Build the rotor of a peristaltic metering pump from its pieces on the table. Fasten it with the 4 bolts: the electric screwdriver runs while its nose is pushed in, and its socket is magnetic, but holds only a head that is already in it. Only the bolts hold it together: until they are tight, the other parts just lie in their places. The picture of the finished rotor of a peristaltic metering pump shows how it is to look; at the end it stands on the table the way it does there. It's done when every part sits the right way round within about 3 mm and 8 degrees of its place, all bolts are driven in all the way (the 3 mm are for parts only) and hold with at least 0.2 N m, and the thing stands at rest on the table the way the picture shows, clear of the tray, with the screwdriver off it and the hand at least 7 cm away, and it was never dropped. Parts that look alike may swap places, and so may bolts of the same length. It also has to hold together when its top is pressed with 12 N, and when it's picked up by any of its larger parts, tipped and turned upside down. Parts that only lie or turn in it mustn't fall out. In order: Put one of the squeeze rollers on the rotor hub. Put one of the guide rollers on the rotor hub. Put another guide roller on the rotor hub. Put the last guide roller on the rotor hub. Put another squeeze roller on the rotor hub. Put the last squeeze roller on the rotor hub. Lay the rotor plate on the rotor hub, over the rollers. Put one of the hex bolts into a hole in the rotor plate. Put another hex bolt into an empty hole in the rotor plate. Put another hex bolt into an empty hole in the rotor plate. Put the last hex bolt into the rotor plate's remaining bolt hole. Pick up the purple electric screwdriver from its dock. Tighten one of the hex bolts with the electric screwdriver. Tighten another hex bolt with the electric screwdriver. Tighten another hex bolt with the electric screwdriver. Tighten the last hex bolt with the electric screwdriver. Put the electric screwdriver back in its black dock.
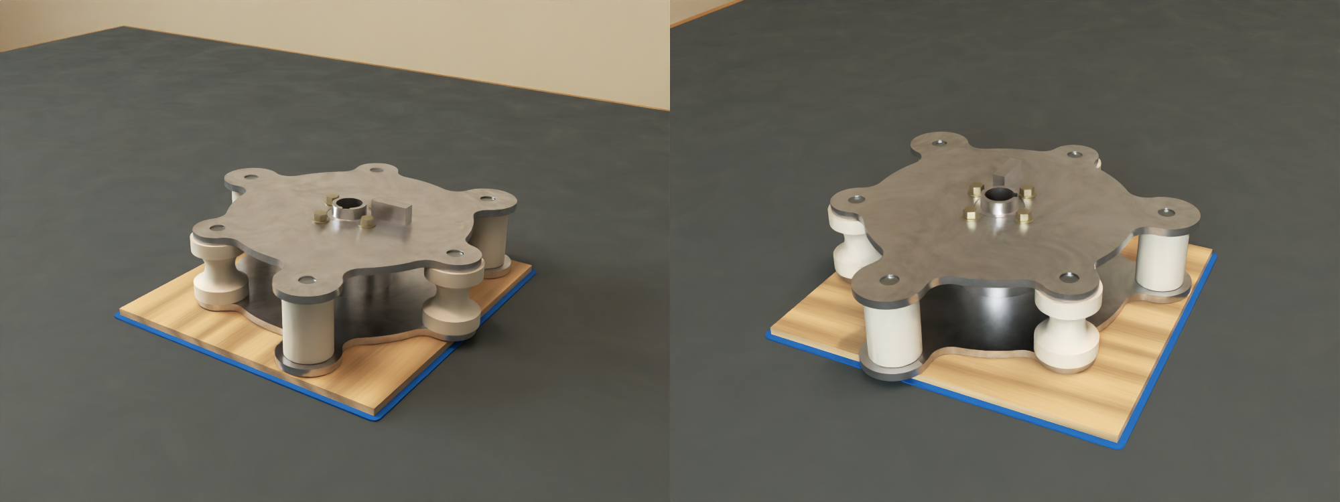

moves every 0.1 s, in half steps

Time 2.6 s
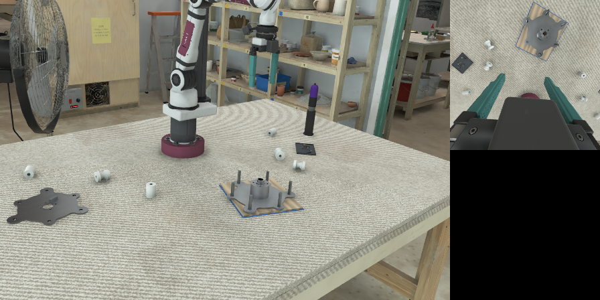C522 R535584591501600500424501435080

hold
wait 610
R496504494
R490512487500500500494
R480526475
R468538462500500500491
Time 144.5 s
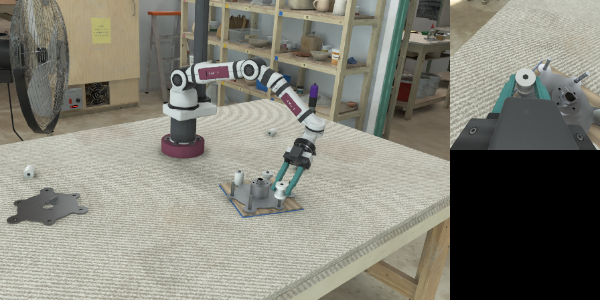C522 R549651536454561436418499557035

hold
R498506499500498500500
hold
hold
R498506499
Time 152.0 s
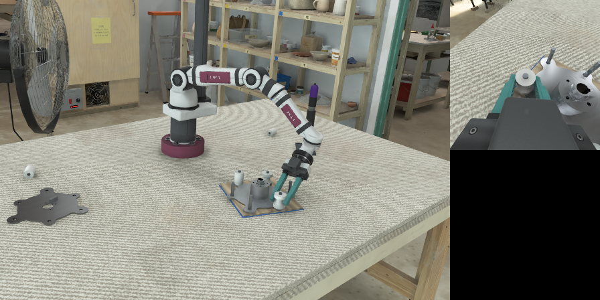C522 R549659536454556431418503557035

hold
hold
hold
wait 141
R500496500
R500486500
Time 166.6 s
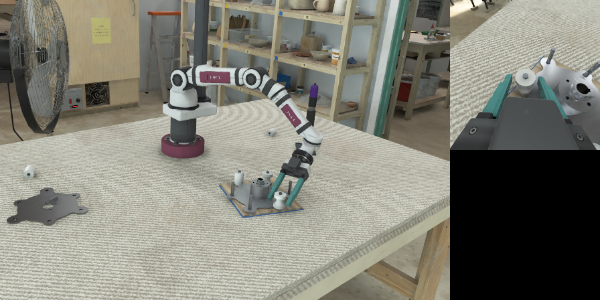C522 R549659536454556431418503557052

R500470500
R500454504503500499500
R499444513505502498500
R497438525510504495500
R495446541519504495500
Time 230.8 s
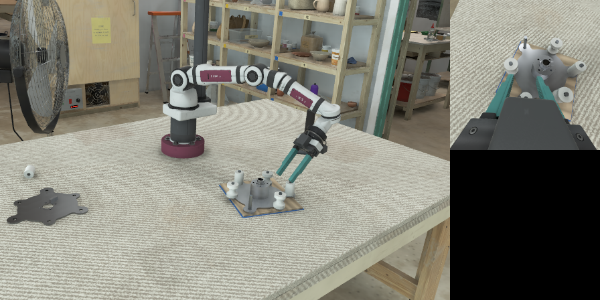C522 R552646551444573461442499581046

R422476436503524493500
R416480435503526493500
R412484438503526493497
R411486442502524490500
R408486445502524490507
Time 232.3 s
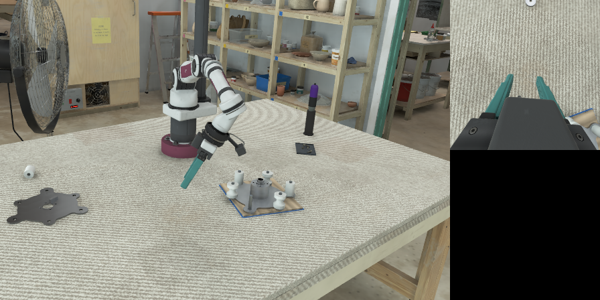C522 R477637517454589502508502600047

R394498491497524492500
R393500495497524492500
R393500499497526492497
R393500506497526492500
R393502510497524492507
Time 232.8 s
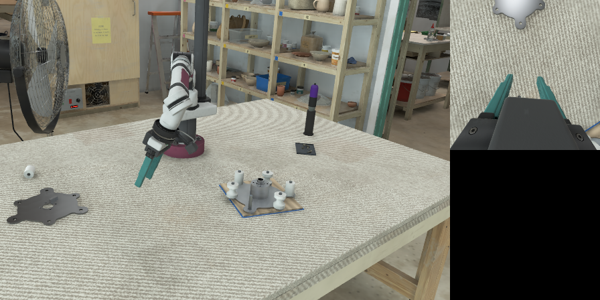C522 R448637517463593509532503595048

R395502515497524492500
R397504518497524492500
R397504522497524492500
R397506527495524492500
R398506531494526493500
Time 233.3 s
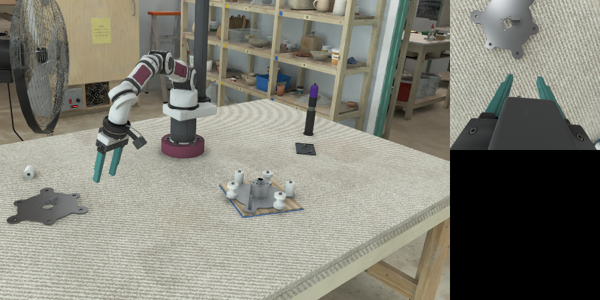C522 R421639522474596513552502585048

R402506537496526494500
R402508542496524494500
R404510544494524493504
R404510549494524493500
R409510553493524495500
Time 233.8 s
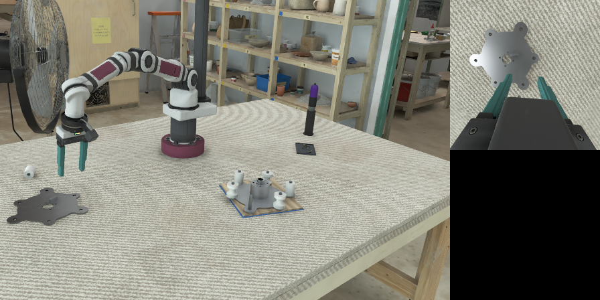C522 R395641533484598513570502571052

R409512557493524495497
R412514560493524495500
R413514563493524495500
R416514566493524495500
R419516570493524495500
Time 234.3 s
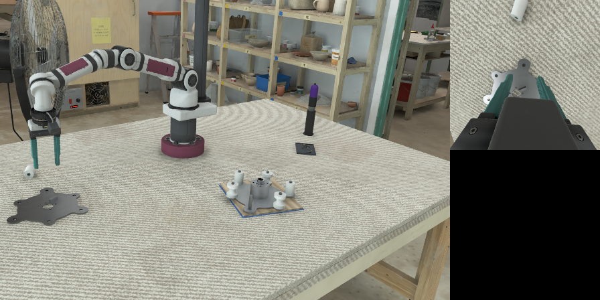C522 R372645550492599509585502553049

R424520574493524495500
R428520575493524497500
R431522578493524497504
R438520571493522497500
R448520561494518498500
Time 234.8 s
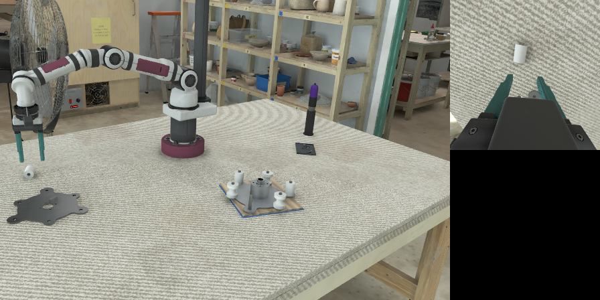C522 R354650569498600502594501534053

R461516545496514499497
R475512531498508499500
R487506516500504500500
hold
hold
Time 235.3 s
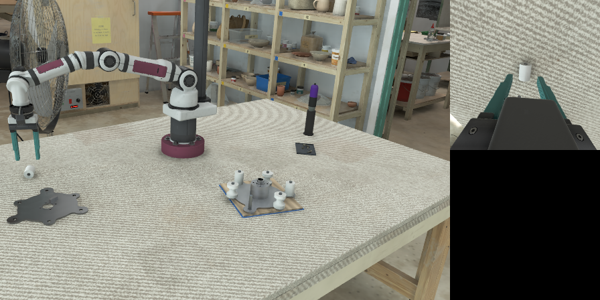C522 R348653577499600501596500527050

hold
R500500500
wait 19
R500504500
R500510500
R500520500
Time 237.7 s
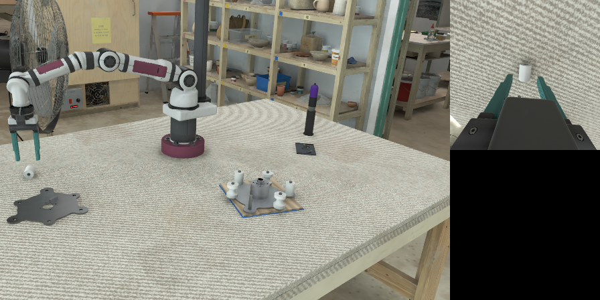C522 R348653577499600501596501527050

R500532500
R500540500500498500500
R499540497
R499536497
R500530500
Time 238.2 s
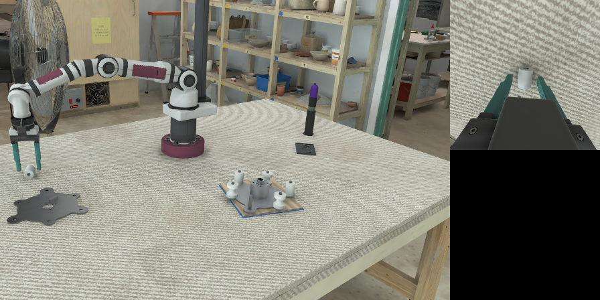C522 R348663576499600501596500528050

R500522500
R500514500
R500508500
hold
hold
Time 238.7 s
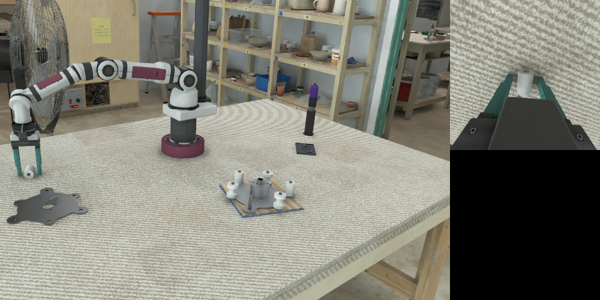C522 R348667576499600501596500528050

hold
R500500500500500500470
hold
hold
hold
hold
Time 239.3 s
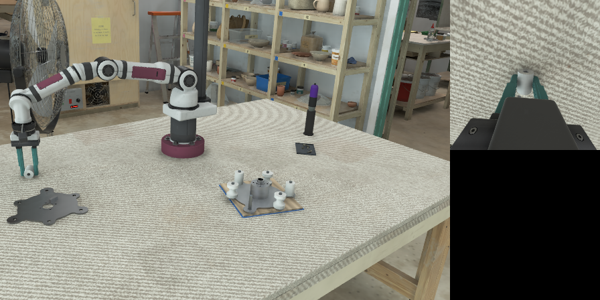C522 R348667576499600501596501528029

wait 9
R500498500
R500492500
R500484500
R510478495500498500500
R524474492500496500500
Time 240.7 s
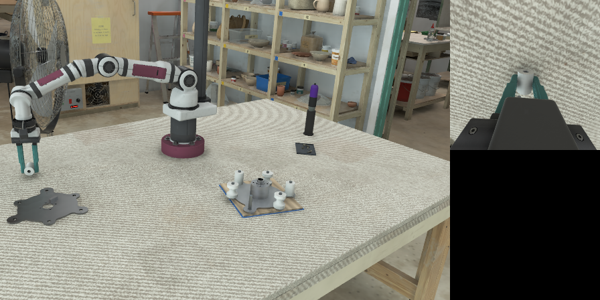C522 R349664576499600501596501528029

R544474485500492500500
R564478480500488500500
R580488475501484498500
R594494474501482498500
R602500475501482498500
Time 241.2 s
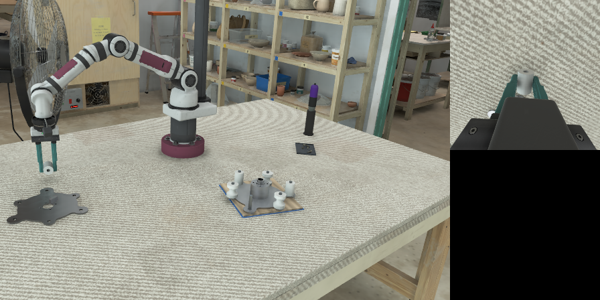C522 R366659570498600500592502539029

R604502480501482498500
R606502485501480496500
R607502490501480496500
R607504496501480498500
R602506503501480498500
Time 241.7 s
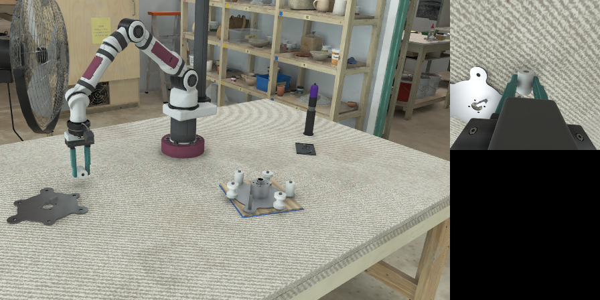C522 R396660567497600500583502556029

R590510505501482496500
R573514505501484496500
R550518504499490497500
R531520503499494497500
R514520501
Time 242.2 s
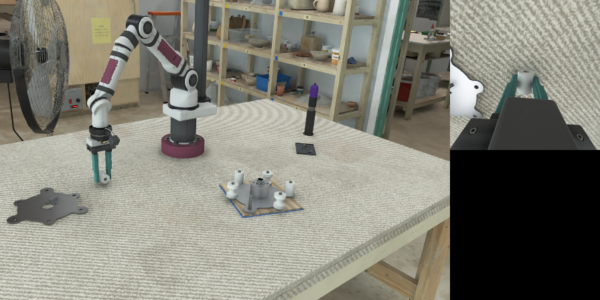C522 R411665568499600500576501565029

R506516500
R500510500
R500506500500500500517
hold
hold
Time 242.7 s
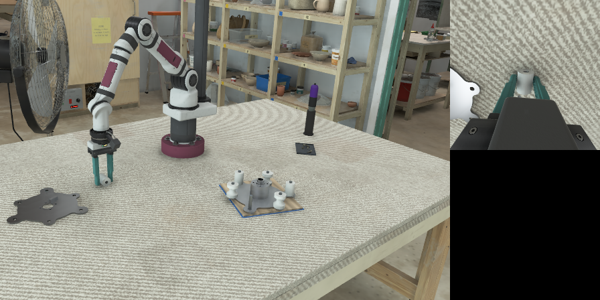C522 R411667568499600500576501565040

hold
hold
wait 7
R500500500501500503505
R500498500505498504500
R500494500510500508500
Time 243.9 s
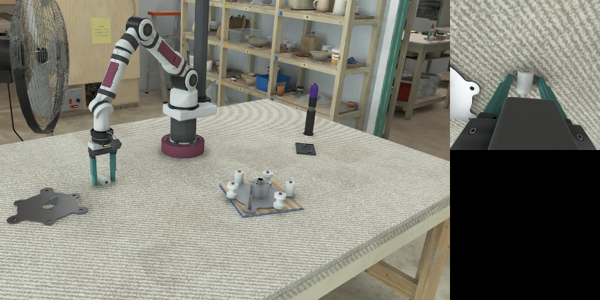C522 R411666568498600502576501565051

R499490502516500513500
R499488502523500518500
R497486501527500523500
R497486501529500524500
R497490501529500524503
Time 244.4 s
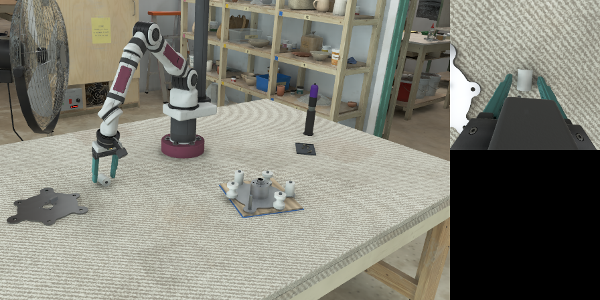C522 R411663569481596522576500565051

R497494501529500524500
R497496501531500525500
R499496502529500524496
R499496502527500523500
R499498502524500522500
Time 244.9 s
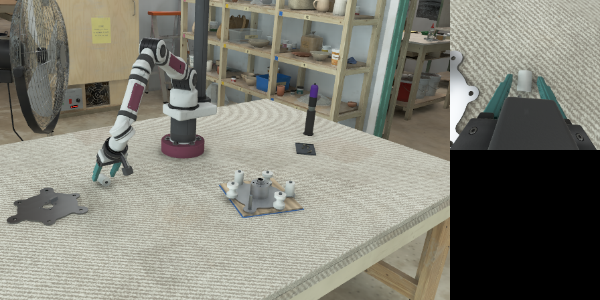C522 R410661570461578548577499564050

R499498502519500516500
R500500500513500511500
R500500500
hold
hold
hold
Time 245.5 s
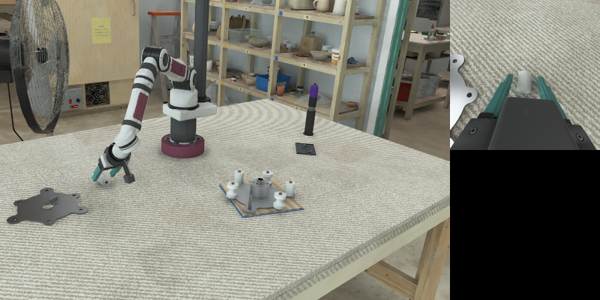C522 R409661570456572554577499564050

hold
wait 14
R500504500
R500508500
R500512500
R499516502
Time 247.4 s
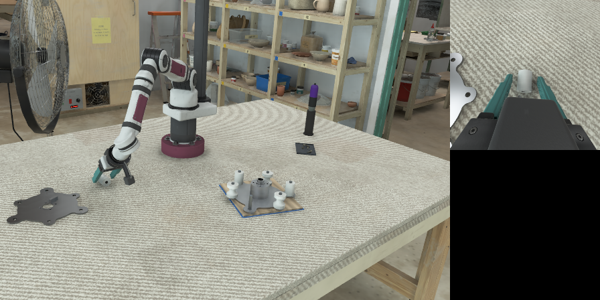C522 R409663570456572554577499564050

R499514502
R500510500
R500504500500498500500
hold
hold
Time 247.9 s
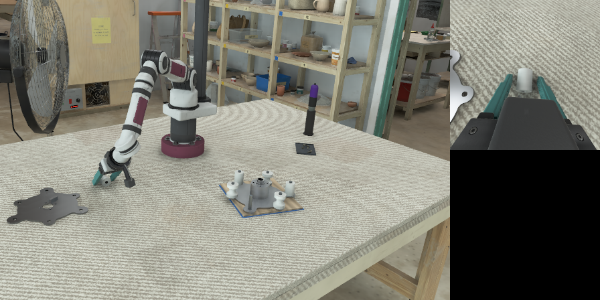C522 R409665571455572553576499565050

R500500500500500500470
hold
hold
hold
hold
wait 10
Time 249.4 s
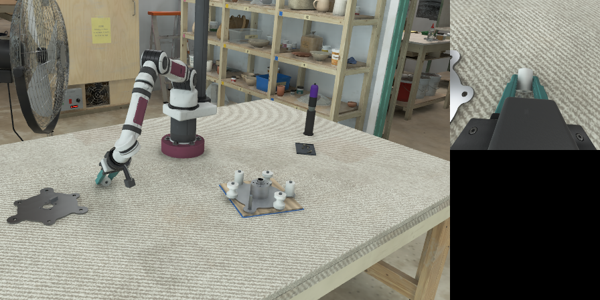C522 R409665571455572554576499565029

R501496498
R501488498
R502480494498500499500
R509472488495498496500
R519470477490494494500
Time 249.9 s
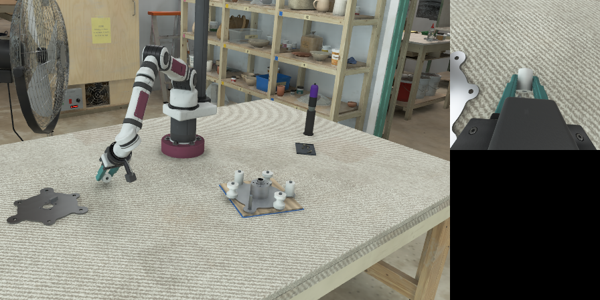C522 R411660569456574551575500566029

R532472463484488492500
R544480453479486488500
R553488446476484484500
R562492440473482481500
R567494442472480478500
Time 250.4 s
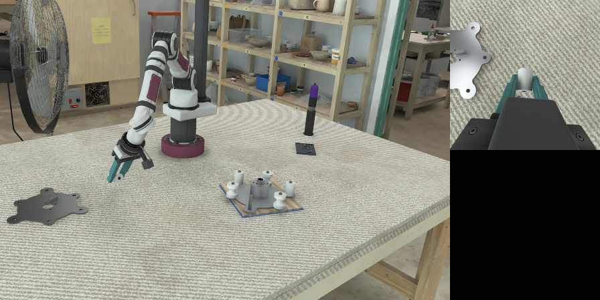C522 R422656556459586531566505575029

R572492446473480477500
R576492448474482477500
R578492449475482475500
R581492452476482474500
R583490457479482471500
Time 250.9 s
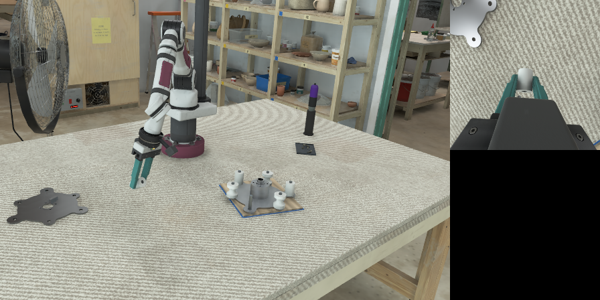C522 R445654541477597502553511584029

R586490460479482471500
R591490464480480469500
R594490468483480468500
R595488470484480468500
R596488473485482466500
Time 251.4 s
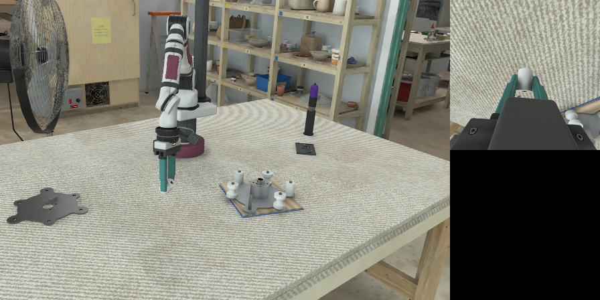C522 R470651532504599485541513590029

R599488478488482465500
R600486481490480466500
R602486486490480464500
R604486491493482463500
R604486497495482464500
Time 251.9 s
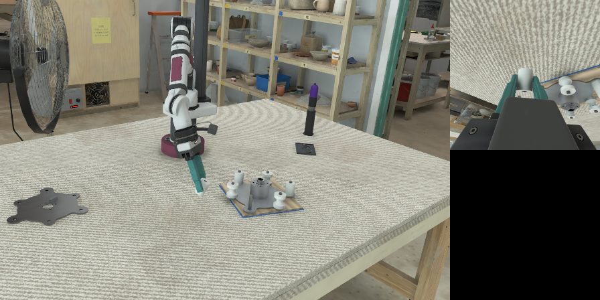C522 R497647528535591480529509595029

R604486504495480464500
R604486508497480464500
R603486510499480463500
R596488512500482466500
R581494512501484470500
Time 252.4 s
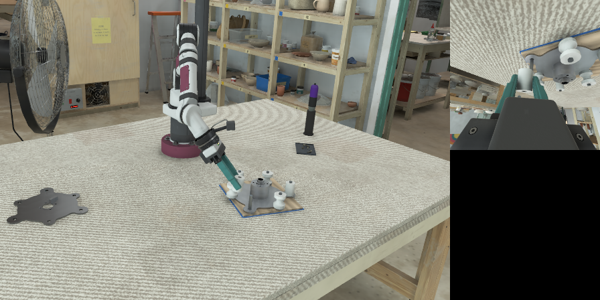C522 R523644531563577487515504599029

R563502514500488477500
R541510510502492484500
R523516507502496490500
R509516504
R502510501
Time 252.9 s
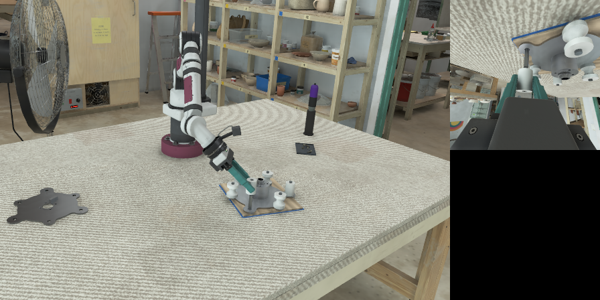C522 R531647533571570492510502600029

R500504500
R500502500
R500502500500498500500
R500500500
hold
hold
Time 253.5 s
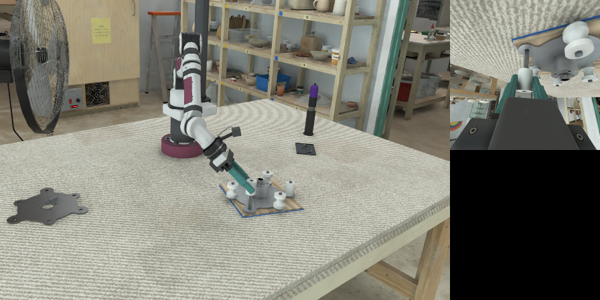C522 R531647533571570492509502600029

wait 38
R502502501
R502506501
R502510501
R502510501
R501506498
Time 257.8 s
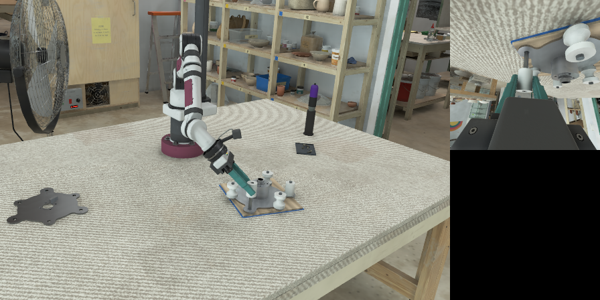C522 R532649533571570492509502600029

R501504498
hold
R502502501
R502504501
hold
R500504500
R500506500
R500508500
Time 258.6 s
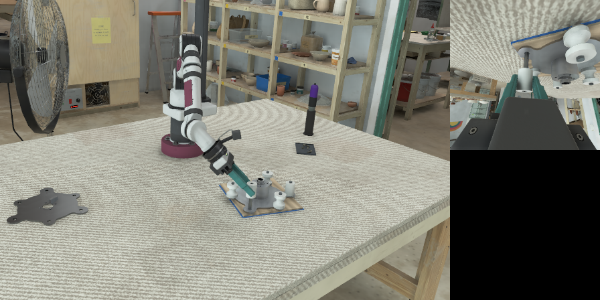C522 R532649533571570492509502600029

R500508500
R500510500
R500512500
R500512500
R500510500
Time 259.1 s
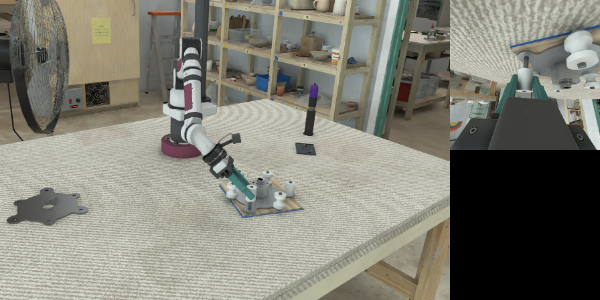C522 R532652533571570492509502600029

R500510500
R500512500
R500512500
R500510500
R500510500
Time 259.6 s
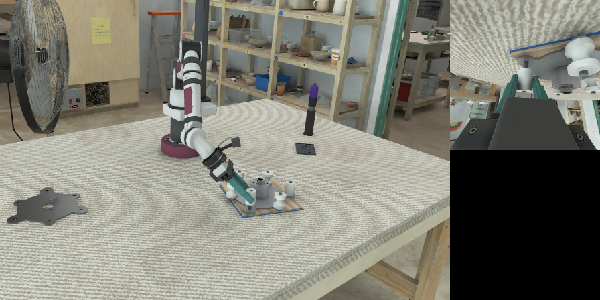C522 R532655533571570492509502600029

R500510500
R500512500
R500512500
R500510500
R500510500
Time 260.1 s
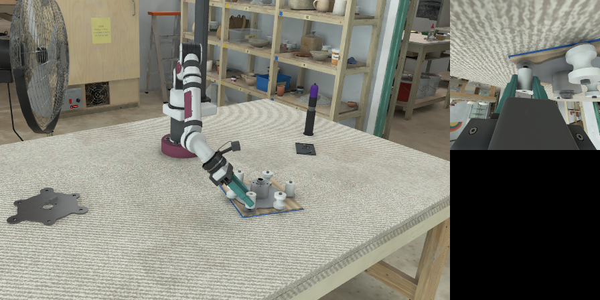C522 R532658533571570492509502600029

R500510500
R500510500
R500508500
hold
hold
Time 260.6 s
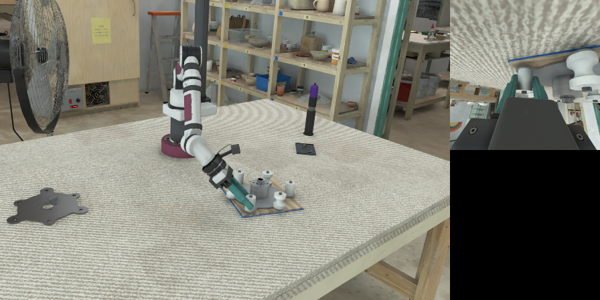C522 R532660533571570492509502600029

hold
hold
hold
hold
R500500500500500500517
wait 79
R500496500
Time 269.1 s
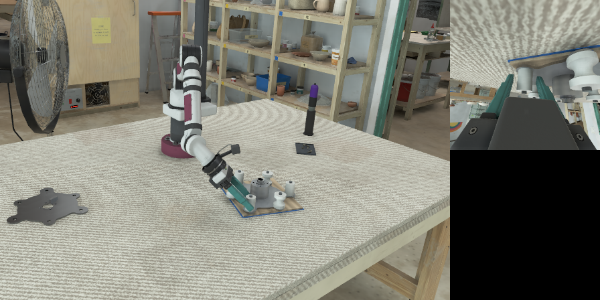C522 R532660533571570492509502600046

R500486500
R498474499
R492460499497500501500
R479452498494498504503
R462450494488496508500
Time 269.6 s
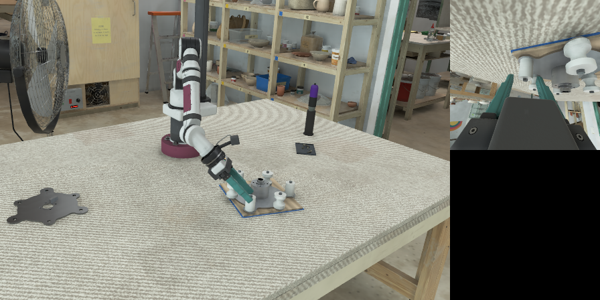C522 R530652533570571491509505600047

R442458490482494512495
R420470486477492515500
R405482485473488520492
R400490483474486524500
R398494480474486524500
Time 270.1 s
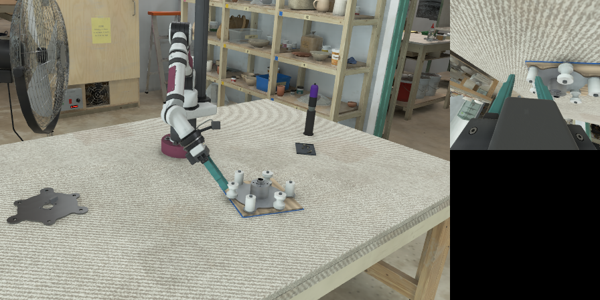C522 R508645529560577480498526597041

R398496482475486525500
R394500485478484528500
R392500486480484531500
R390500485481484531497
R388502489483482532500
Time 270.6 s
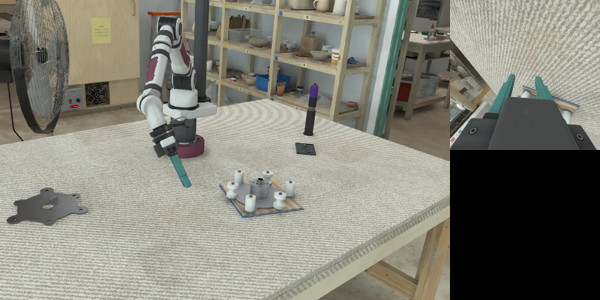C522 R480644525544585471477542588039

R388504491486480531500
R386506495488480532500
R383506498491480533500
R382506501494478532500
R381508503497478531497
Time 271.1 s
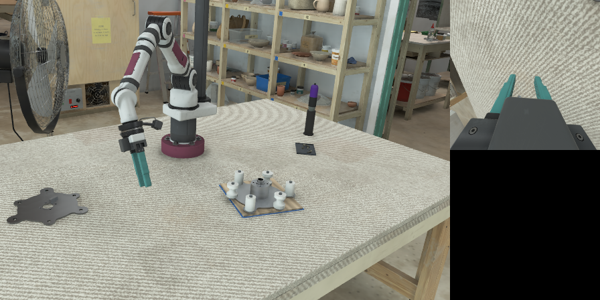C522 R453645524528591469452541578038

R382510506498478532507
R383510508501478530500
R382510510504478529500
R381512514507478526500
R384514517508478524500
